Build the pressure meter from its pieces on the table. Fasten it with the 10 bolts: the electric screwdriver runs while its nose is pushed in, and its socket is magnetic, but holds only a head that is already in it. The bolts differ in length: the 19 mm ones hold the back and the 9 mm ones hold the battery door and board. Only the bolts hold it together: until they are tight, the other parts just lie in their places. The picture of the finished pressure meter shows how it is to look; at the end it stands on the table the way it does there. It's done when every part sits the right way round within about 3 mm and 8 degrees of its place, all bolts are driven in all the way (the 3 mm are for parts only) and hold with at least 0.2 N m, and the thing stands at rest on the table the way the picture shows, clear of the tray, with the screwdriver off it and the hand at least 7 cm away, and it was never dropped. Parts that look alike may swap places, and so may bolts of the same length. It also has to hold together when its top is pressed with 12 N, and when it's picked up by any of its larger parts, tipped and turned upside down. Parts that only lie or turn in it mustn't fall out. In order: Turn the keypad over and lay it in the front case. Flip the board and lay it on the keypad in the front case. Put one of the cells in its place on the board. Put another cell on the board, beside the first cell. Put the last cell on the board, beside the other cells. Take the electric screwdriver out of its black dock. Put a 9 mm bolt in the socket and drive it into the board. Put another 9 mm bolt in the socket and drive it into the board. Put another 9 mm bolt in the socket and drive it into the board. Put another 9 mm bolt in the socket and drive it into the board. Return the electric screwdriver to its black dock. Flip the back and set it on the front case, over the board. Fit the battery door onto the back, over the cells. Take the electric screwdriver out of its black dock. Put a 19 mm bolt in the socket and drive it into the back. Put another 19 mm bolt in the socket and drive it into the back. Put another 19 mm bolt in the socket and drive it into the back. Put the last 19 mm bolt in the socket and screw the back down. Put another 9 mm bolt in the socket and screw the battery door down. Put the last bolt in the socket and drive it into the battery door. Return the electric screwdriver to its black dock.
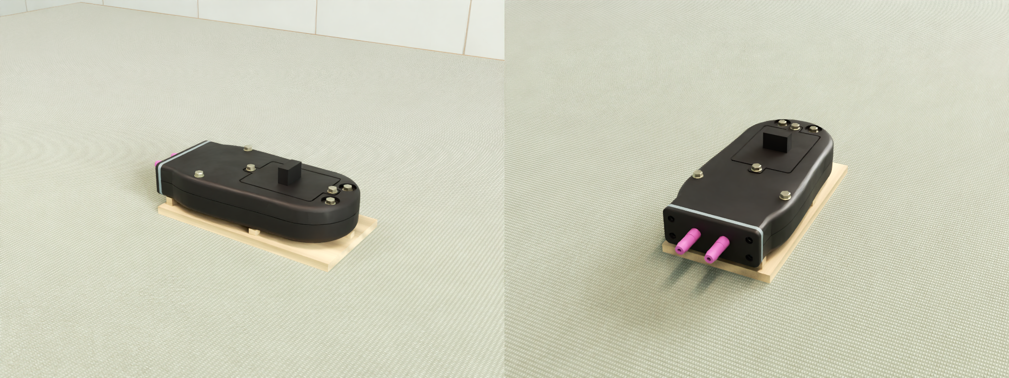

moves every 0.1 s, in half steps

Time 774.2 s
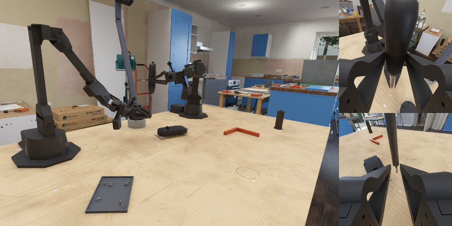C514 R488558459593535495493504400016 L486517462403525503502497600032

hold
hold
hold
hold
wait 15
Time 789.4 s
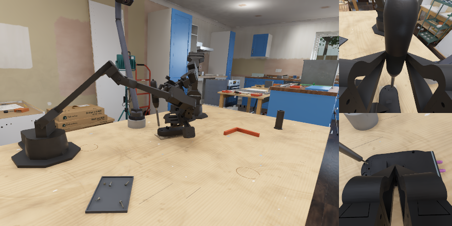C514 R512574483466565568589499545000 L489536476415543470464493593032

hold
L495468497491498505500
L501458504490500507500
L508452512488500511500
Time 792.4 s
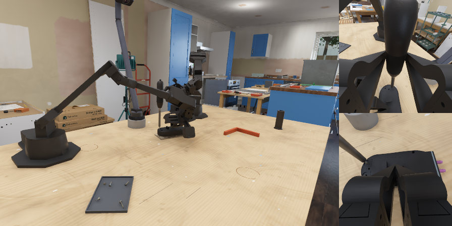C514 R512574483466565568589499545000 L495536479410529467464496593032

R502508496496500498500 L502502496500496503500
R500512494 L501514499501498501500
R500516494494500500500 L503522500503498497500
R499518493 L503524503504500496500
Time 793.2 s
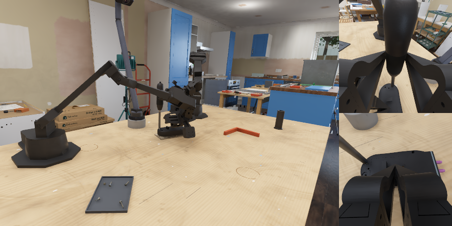C514 R512574483467566568589499545000 L495539479411530467464497593032

L507552510510502491500
L507554510
hold
L507556510
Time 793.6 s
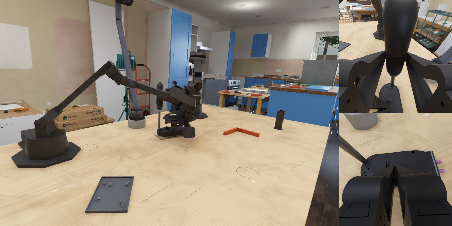C514 R512574483467566568589499545000 L495539479411530467465497593032

hold
hold
hold
hold
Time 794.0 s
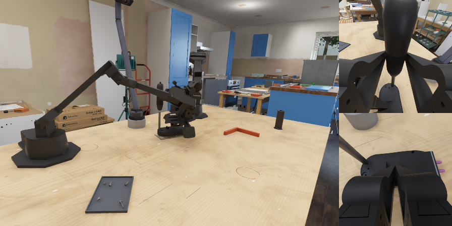C514 R512574483467566568589499545000 L495539479411530467465498594032

L505556509
hold
L505558509
hold
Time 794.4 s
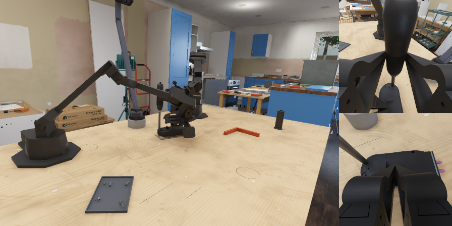C514 R512574483467566568589499545000 L495540479411530467465498594032

hold
L505558509
hold
L505558509513500491500
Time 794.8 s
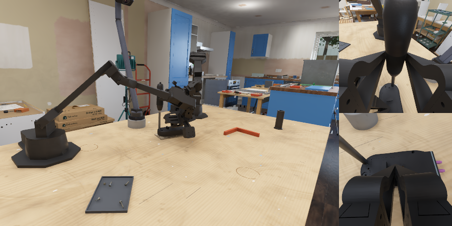C514 R512574483467566568589499545000 L495540479411530467465498594032

hold
L505560509
hold
hold
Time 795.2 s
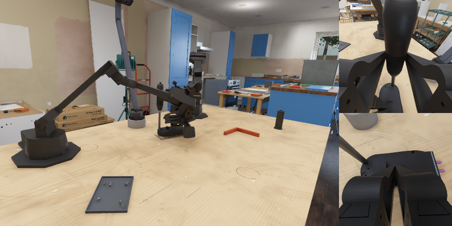C514 R512574483467566568589499545000 L495540479411530467464498593032

L505560509
hold
hold
L505560509
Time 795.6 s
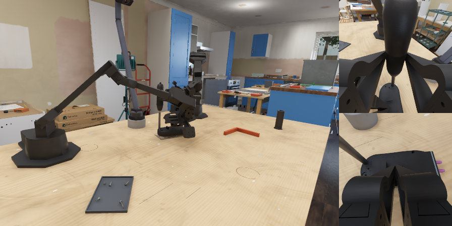C514 R512574483467566568589499545000 L495540479411530467464498593032

hold
L505562509
hold
hold
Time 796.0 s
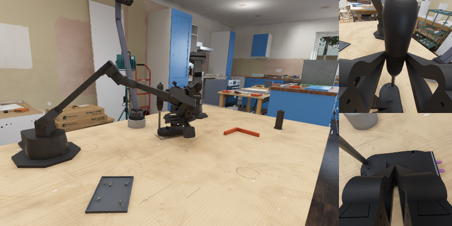C514 R512574483467566568589499545000 L495540479411530467464498593032

L505562509
hold
hold
hold
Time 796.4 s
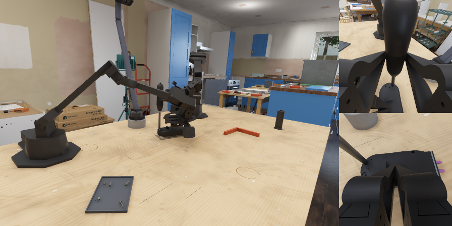C514 R512574483467566568589499545000 L495540479411530467464498593032

hold
R498520491
R498522491493498501500
R496524490
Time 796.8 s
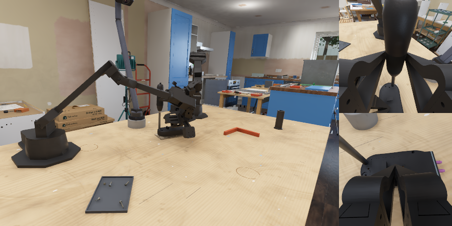C514 R512574483467566568589499545000 L495540479411531467464498593032

R498526489
R498528489491498502500 L505560509
hold
hold
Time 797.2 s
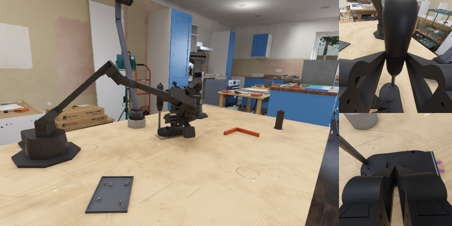C514 R512574483467566568589499545000 L495540479411531467464498593032

hold
R496528490
hold
hold
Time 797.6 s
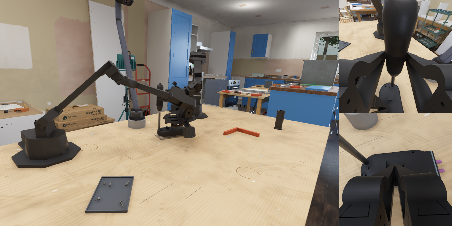C514 R512574483467566567589499545000 L495541479411531467464498593032

hold
hold
hold
hold
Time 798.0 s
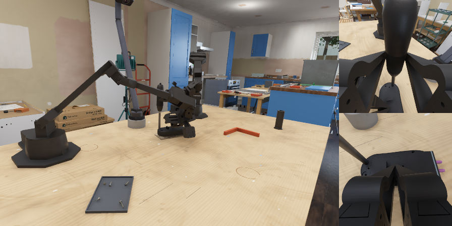C514 R512574483467566567589499545000 L495541479411531467464498593032

hold
hold
hold
hold
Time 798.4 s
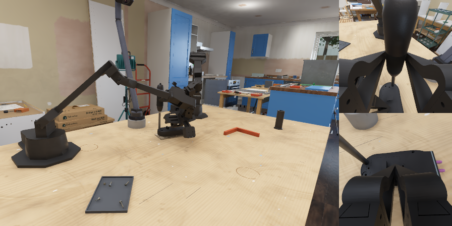C514 R512574483467566567589499545000 L495541479411531467464498593032

hold
hold
hold
hold
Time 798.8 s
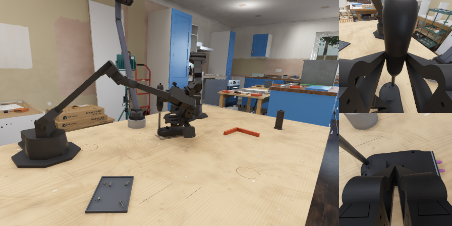C514 R512574483467566567589499545000 L495541479411531467464498593032

hold
hold
hold
hold
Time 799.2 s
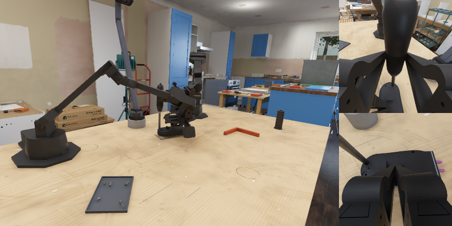C514 R512574483467566567589499545000 L495541479411531467464498593032

hold
hold
hold
hold
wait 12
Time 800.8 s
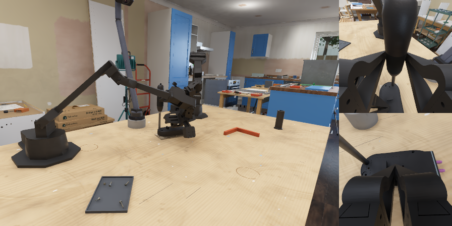C514 R512574483467566567589499545000 L495541479411531466464498593032

hold
hold
hold
hold
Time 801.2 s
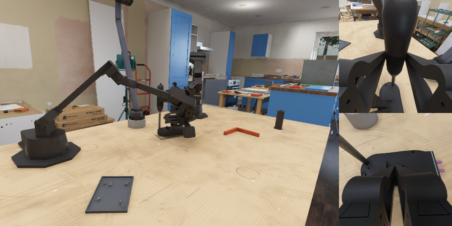C514 R512574483467566567589499545000 L495541479411531466464498593032

L502542509509502492500
L501510507502502496500
L497480505496502498500
L496458504492502500500
L496436504490502501500
L496418504489502502500
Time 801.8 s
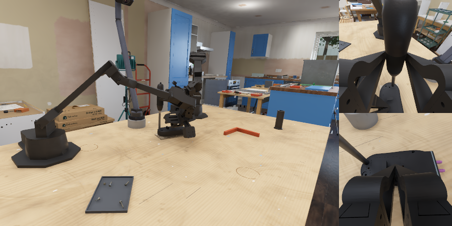C514 R512574483467566567589499545000 L495540479411531467465499593032

L497404503487500506500
L497390503
L497386505
L498400504
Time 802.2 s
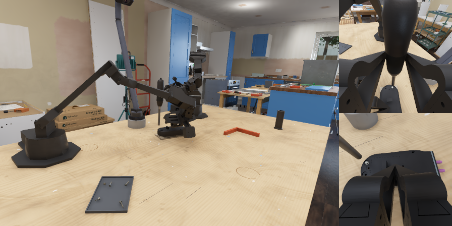C514 R512574483467566567589499545000 L495534479411530466464497593032

R499516490493500501500 L497418500487500504500
R505484490496500496500 L495436488491498502500
R509456489498500491500 L493442474496492501500
R515436484499500490500 L487430458496486501500
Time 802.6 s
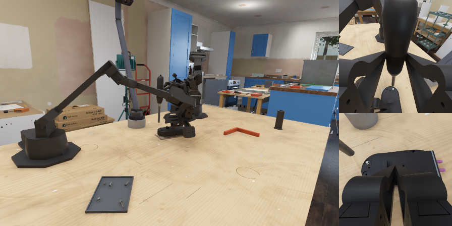C514 R512574482466566567589499546000 L495530477412531465462496592032

R518426478 L481416442497480503500
R520430477503500492500 L476396428500474506500
R520436474502500490514 L471386419501470510500
R520434471501502486509 L469384420501468513500
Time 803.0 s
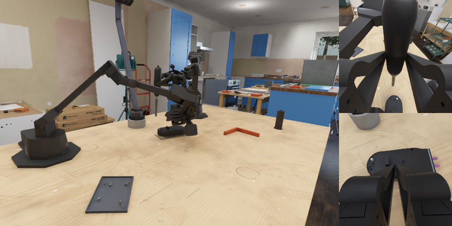C514 R513571479466567566589500546001 L492521468416531456452493587032

R522434462498506480500 L470392427499470514500
R526436442494508476500 L475410442496476514500
R530440420489512470500 L481430458495482512500
R533448393483514466500 L489452472
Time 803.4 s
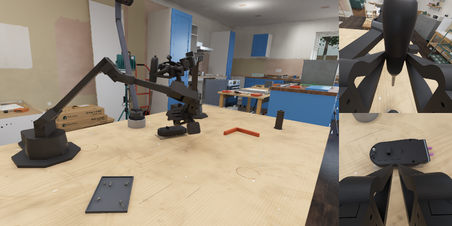C514 R516569472472571565590496543008 L489511458421528445440487579032

R533454374478518463500 L492464485
R528454363477518462500 L496470493494496505500
R522452357474516462500 L497466500
R517452354472514463500 L500458506491498505500
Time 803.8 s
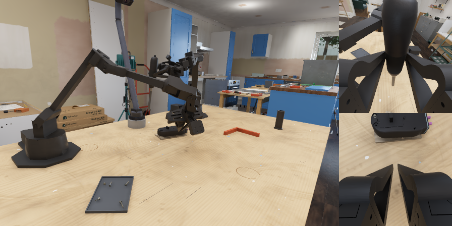C514 R520569452488581558592488536008 L488511456422527443438487578032

R510452352469514466500 L501454510
R503454350469514466500
R496454348468512467500 L501454513493500504500
R487454348468510470500
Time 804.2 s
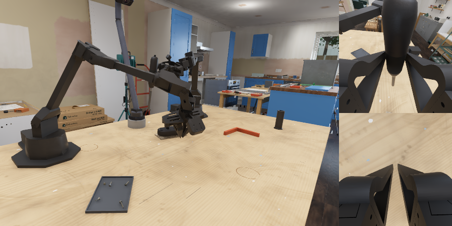C514 R520568427504590542592481533008 L488510456422527443438487578032

R480454349466510471500
R472458351465508475500
R464462352464508478500
R459470355464506481500
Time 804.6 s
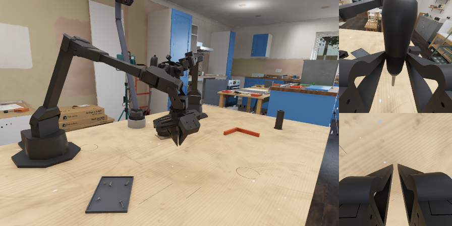C514 R516568404513596526592479533008 L488510456423527443438487578032

R451476358464504484500
R445480364464502487500
R440482366465502488500
R434484372465500491500
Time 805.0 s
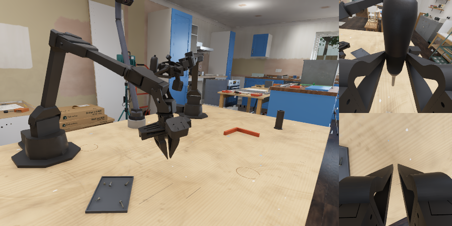C514 R507570384516598509592482536008 L488510456423527443438487578032

R429484376465500491500
R426482381465498494500
R421480385463496495500
R418478391465496497500
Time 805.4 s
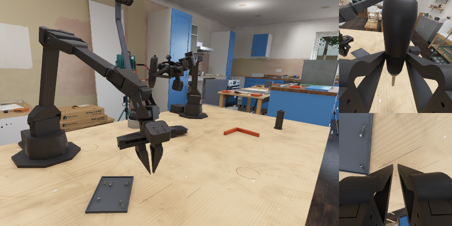C514 R495573366515599493591489540008 L488510456423527443438487578032

R419480398468494497500
R426486414472494498500
R437498430476496500500
R452516452483496502500
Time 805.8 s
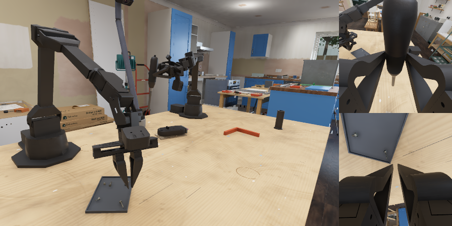C514 R483575354513597482590496543008 L488510456423527443438487578032

R468524470
R483524483494498500500
R492516491496500498500
R502502496496500498500
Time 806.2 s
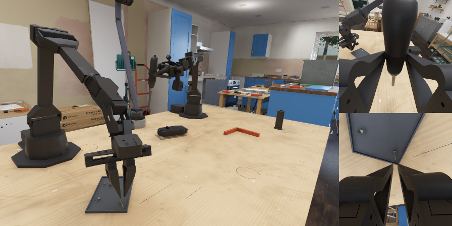C514 R481579351513597479590498544008 L488510456422527443438487578032

R507490496496500496500
R507486496
hold
hold
hold
hold
hold
hold
hold
hold
hold
hold
hold
hold
hold
hold
hold
hold
hold
hold
hold
hold
hold
hold
hold
hold
hold
hold
hold
hold
hold
hold
hold
hold
hold
L501452510
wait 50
R506486497
R503494500499498499500
R503502503
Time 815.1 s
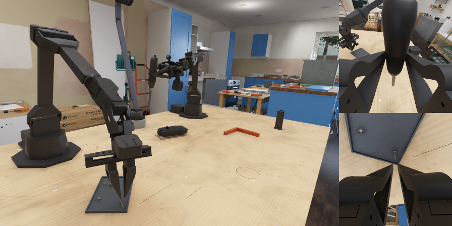C514 R481579351513597478590498544008 L488511456422527443438487578032

R500508506500496500500
R497514508
R495518510500494500500
R497520511500492500500
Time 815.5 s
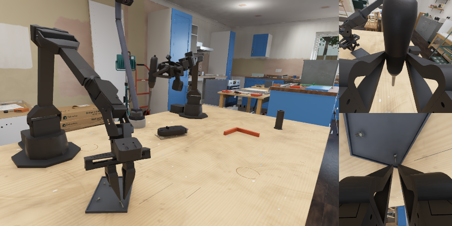C514 R480582352513597479589498546008 L488511456422527443438487578032

R497522508
R497522508499494499500
R498518504499496499500
R500514503
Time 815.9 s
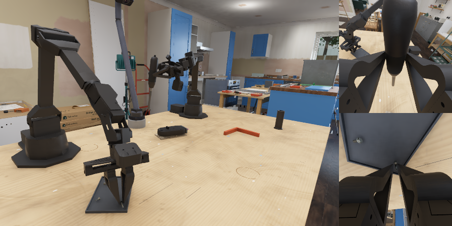C514 R479585353514597479588498548008 L488510456422527443438487578032

hold
R500506500
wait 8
R500500500
R506486497497498497500
R510474493495500494492
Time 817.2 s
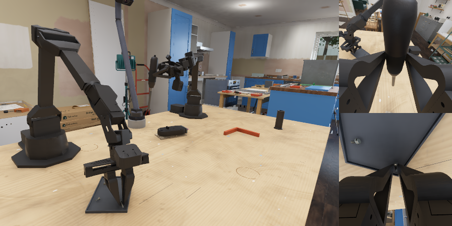C514 R479586353514597479587498548008 L488510456422527443438487578032

R510472493
R510470493
hold
hold
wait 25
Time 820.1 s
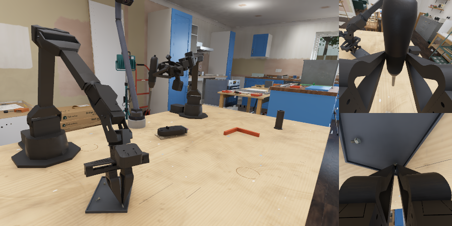C514 R480585353514597478587498549002 L488510456422527443438487578032

hold
R512464492
R515452492495500491500
R516436494
R517418498492496491500
R516408512492488494500
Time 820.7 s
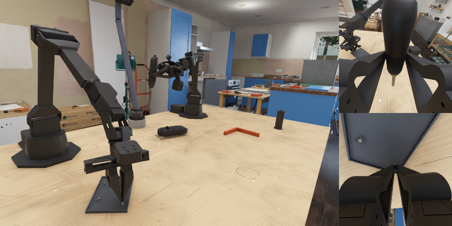C514 R479584353514597479588498548002 L488510456422527443438487578032

R515406532492476500500
R508418563491462508500
R501434591491448516500
R491450613489436523500
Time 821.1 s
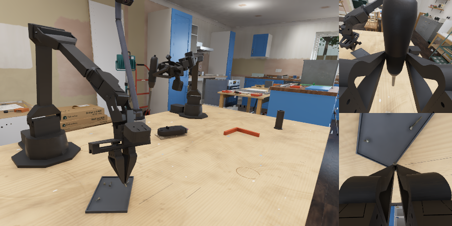C514 R480575359513597479581502559002 L488510456422527443438487578032

R480466625487428528500
R472472624487426528500
R464476618484424527500
R458478610484424527500
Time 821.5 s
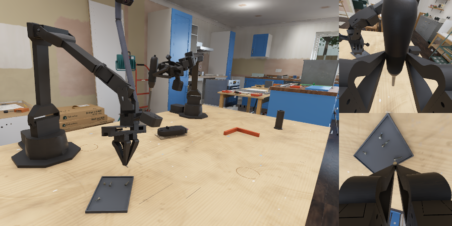C514 R476572380503597477547519586002 L488510456422527443438487578032

R452478602483422526500
R447478593483422526500
R443478583480424526500
R441480575480424526500
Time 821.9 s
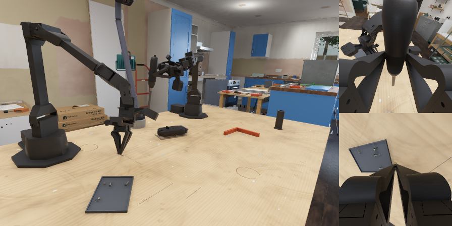C514 R468572395498595470504530595002 L488510456422527443438487578032

R440480567479424524500
R439482557477424526500
R441480550477424526500
R452480545474424525500
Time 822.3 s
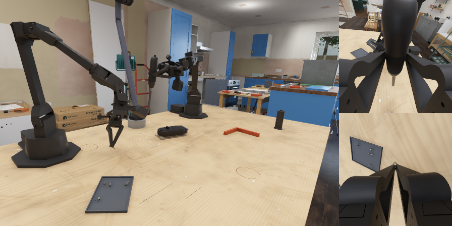C514 R459570405498591458461538584002 L488510456422527443438487578032

R465480542473422527500
R483482544469420528500
R499484549467418529500
R515480562464416529500
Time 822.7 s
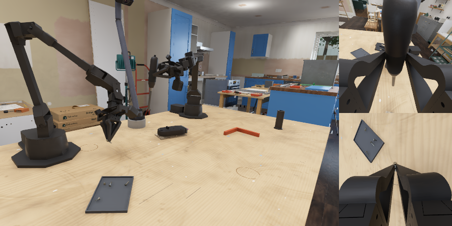C514 R455568412504584446425539554002 L488510456422527443438487578032

R526478571462416529500
R532474581460416525500
R537470590459416520500
R533470597458416519500
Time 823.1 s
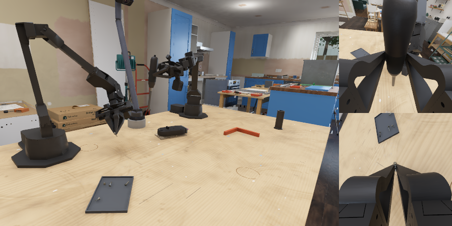C514 R457566421517575435406532513002 L488510456422527443438487578032

R527468602454418517500
R520466606454420514500
R514466611453422513500
R512466615454426509500
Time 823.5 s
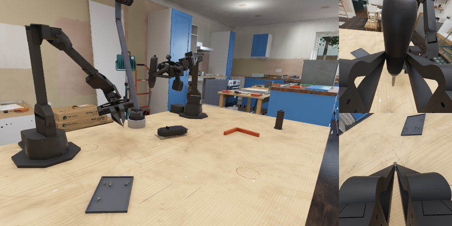C514 R461562438542559431410517460002 L488510456422527443438487578032

R515468618457432506500
R526470619464442502500
R542474613473456500500
R565480600485470498500
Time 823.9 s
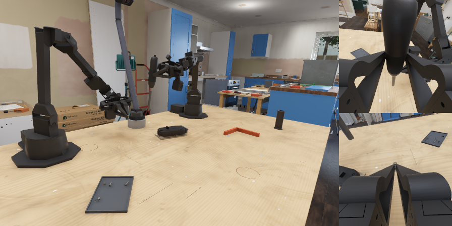C514 R463559452560549436426503433002 L488510456422527443438487578032

R585486583
R594492558497492497500
R596496535
R584496510
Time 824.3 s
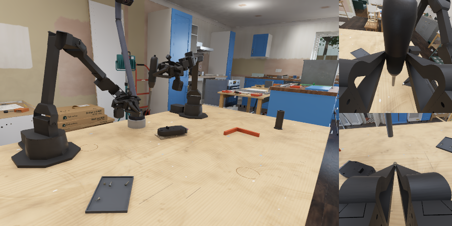C514 R476558465566545440433498426002 L488510456422527443438487578032

R570496491
R554498479
R541502474500500497500
R530502476
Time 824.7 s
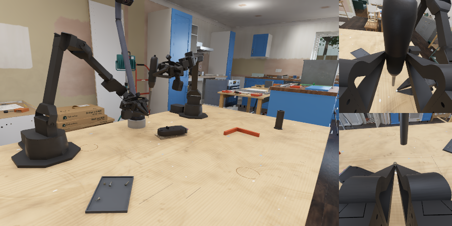C514 R484558462566545440433499426002 L488510456422527443438487578032

R521502481
R512500487
hold
R504490499501500499500
